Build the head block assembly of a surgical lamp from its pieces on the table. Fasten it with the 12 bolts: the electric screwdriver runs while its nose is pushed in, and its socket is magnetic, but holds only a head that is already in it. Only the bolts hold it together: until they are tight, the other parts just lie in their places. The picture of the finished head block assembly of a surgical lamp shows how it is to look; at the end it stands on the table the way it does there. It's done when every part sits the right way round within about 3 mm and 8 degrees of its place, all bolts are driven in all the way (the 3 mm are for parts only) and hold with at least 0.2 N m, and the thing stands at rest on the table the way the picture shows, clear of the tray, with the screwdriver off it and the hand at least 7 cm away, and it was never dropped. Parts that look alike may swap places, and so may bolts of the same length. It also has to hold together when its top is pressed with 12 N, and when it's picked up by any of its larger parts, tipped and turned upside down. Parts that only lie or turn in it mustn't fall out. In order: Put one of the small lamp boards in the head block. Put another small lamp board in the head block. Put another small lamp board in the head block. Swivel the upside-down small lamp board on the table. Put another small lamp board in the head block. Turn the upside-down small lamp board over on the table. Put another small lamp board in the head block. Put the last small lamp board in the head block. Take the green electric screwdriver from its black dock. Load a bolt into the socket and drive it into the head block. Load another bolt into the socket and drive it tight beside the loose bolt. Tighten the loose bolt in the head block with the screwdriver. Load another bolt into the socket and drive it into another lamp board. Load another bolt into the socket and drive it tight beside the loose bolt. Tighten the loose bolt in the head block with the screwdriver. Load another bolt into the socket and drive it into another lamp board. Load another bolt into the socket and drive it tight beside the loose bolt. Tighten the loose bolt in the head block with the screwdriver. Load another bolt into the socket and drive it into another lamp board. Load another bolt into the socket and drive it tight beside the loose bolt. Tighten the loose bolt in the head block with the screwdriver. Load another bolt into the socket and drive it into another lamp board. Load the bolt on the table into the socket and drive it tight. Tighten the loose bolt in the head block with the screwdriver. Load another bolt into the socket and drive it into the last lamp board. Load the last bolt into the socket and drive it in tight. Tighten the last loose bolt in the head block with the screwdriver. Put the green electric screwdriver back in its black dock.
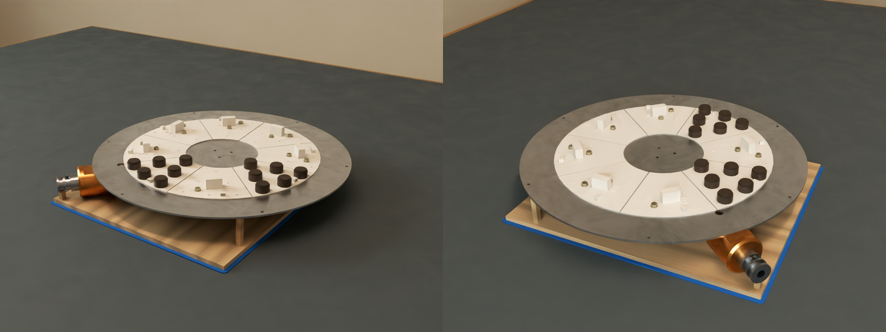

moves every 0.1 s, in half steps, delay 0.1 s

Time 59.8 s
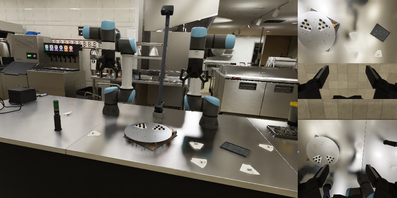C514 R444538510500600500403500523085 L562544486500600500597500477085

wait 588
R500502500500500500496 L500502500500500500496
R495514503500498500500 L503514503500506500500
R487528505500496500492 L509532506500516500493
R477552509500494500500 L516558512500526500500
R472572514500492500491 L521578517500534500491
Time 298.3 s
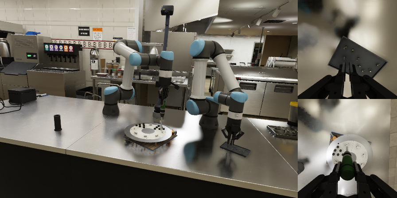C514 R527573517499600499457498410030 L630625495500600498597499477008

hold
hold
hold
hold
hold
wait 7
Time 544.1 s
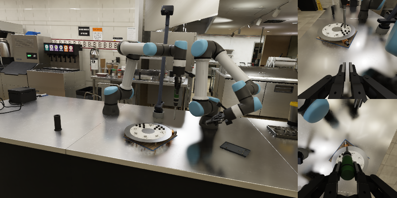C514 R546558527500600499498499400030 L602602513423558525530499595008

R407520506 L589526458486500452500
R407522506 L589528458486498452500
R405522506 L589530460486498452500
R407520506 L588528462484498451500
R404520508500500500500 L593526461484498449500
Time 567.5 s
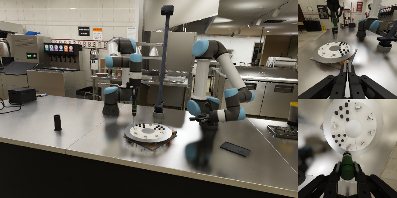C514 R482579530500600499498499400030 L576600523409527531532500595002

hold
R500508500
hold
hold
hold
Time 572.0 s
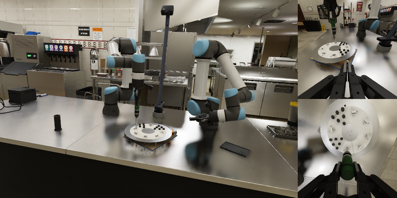C514 R486579525500600500498500400030 L576600523409527531532500595002

R498506500
hold
hold
R500508500
hold
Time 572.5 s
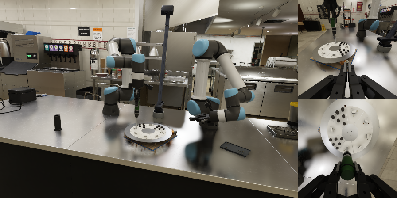C514 R486579525500600499498499400030 L576600523409527531532500595002

hold
hold
hold
hold
hold
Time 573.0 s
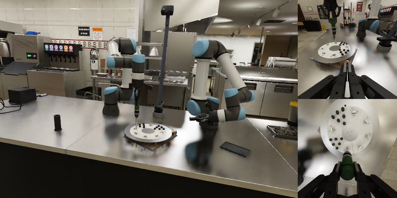C514 R486579525500600499498499400030 L576600523409527531532500595002

hold
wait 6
R498504500
R498488500
R504468499
R527450498
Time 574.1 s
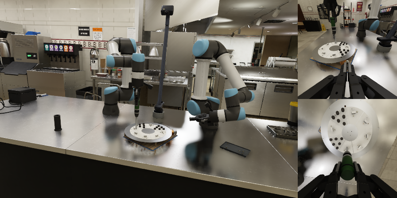C514 R486578525500600499498499400030 L576600523409527531532500595002

R553440499
R578452499
R596466501
R602472500
R601468498
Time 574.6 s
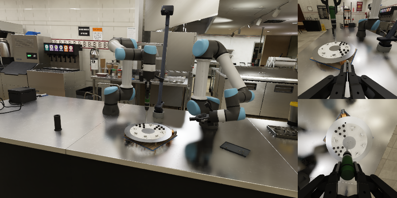C514 R507565525499600499498499400030 L575600523409527531532500595002

R604468500
R602470504
R598472503
R594472500
R598470501
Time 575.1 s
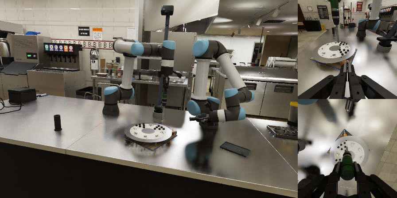C514 R532558526499600499498499400030 L576600523409527531532500595002

R600470502
R598472499
R597474499
R595476498
R587482497
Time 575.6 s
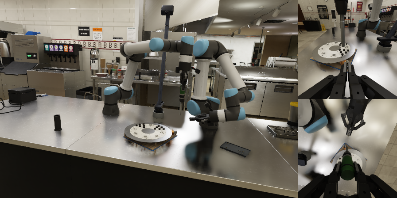C514 R559550526499600499498499400030 L575600523409527531532500595002

R565494492
R543504489
R529506490
R516504493500500500500
hold
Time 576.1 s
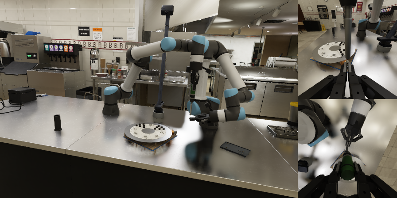C514 R574549524499600499498499400030 L576600523409527531532500595002

hold
R500500500
hold
hold
R500498500
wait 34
R498504502
R493512503
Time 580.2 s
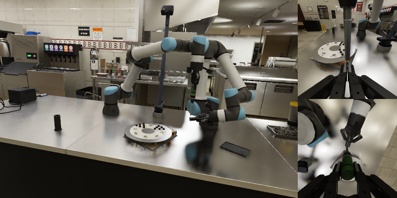C514 R573550524499600499498499400030 L576600523409527531532500595002

R494514501 L500498500
R496510499
R500504498
R505504497 L500500500
R502504498
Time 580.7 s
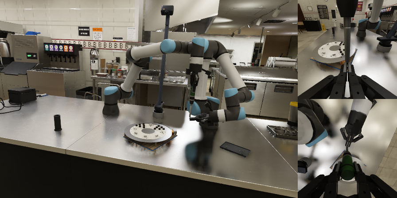C514 R573552524499600499498499400030 L576600523409527531532500595001

R497504497
R492502500
R495502505
R501502506
R505504503
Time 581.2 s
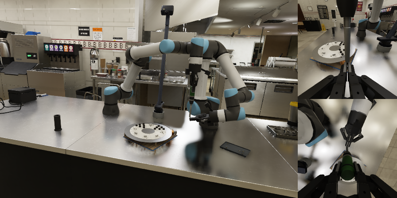C514 R572552525500600498498498400030 L575600523409527531532500595002

hold
R500502498
R497502497
R497502497500502500500
R498504500500522500500
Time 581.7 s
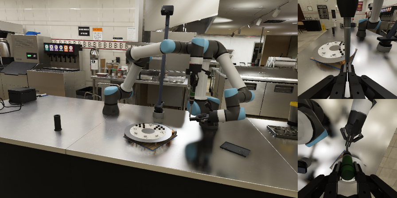C514 R572552524500600499498499400030 L575600523409527531532500595002

R502504500500548502500
R502504500500574502500
R502504500500592500500
R502500498500600500500
R502502498500602500500
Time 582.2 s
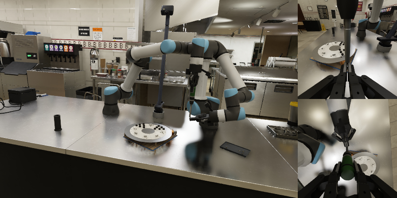C514 R573553524499600499441499419030 L575600523409527531532500595002

R500502498500594500500
R500502498500576500500
R500502500500524500500
R500500500500464500500
R500500500500428500500
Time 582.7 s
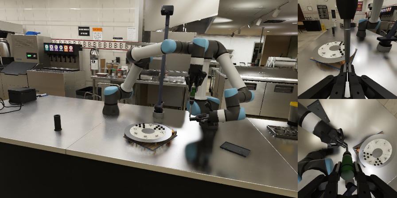C514 R573553524498600500408498462030 L575600523409527531532500595002

R500500500500412500500
R500500500498416500500
R500500500498430500500
R500500500500458500500
R500500500500484500500
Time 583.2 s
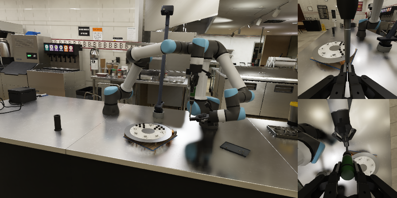C514 R573553524498600499455499411030 L576600523409527531532500595002

hold
hold
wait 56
L500500500500500500514
L500500500500500500503
R494498501 L507498497
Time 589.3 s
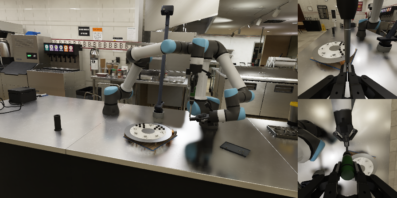C514 R573553524498600499458499409030 L576600523409527531532500595022

R479492502 L522494493
R457494501 L537494480490502498500
R432504493 L548500459471508494500
R413516487 L547506443452516487500
R405522483 L533516435436524482500
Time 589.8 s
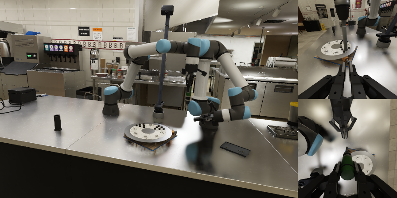C514 R564553524499600499458499409030 L583599518410532530534509594008

R403524483 L519522432429532478500
R401526484 L515526434427538476500
R403524485 L517526440430540474500
R403522485 L524524448434544473500
R403522485 L532524456439548472500
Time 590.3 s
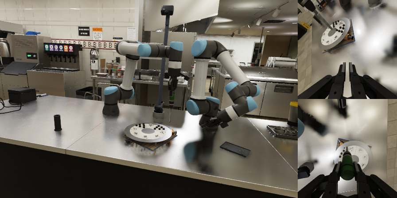C514 R535561519499600499458499409030 L591606500431568523568551553008

R401522484 L540524466441552469500
R403524483 L547524473446556468500
R408526482 L555524481452560467500
R408528482 L564524489456562466500
R408524482 L569524495461564463500
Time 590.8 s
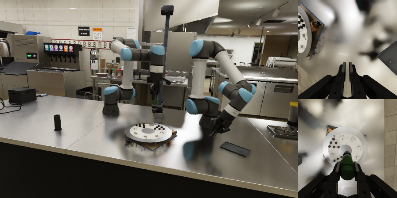C514 R511568514499600499458499409030 L602611492459590513590542492008

R418518484 L570524499466564460500
R439512489 L566528500474564459500
R461508491 L551532499481554465500
R477506493 L529538500488530479500
R489502495 L512536501494512490500
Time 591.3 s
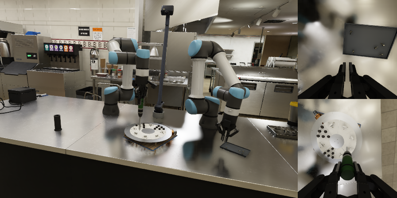C514 R492573511499600499458499409030 L619619491494600500576504435008

R496500499 L503528503499504496500
L500516502
L498508502
L500502500
hold
